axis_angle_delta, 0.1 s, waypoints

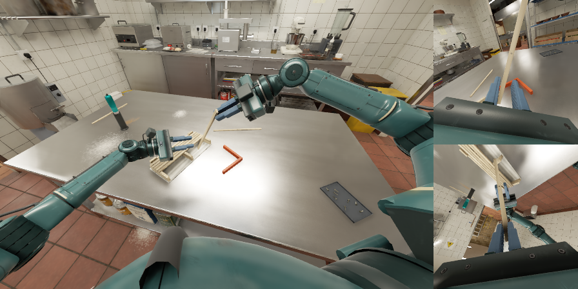R 476 -128 331, 27 79 -55, -87 -4 -48, 10. L 558 -31 174, 12 -98 -13, -88 -4 -48, 24. Base. Head -15 42. Camera 110 -22 554, 72 -19 -67, -26 -97 0

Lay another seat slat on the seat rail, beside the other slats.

right position: 0.0 0.0 -0.1; rotation: -0.83 -0.55 0.12 0.2; gripper: 0.0
left position: -1.7 -2.6 5.0; rotation: 0.24 0.64 0.73 0.4
head: 1.0 0.0
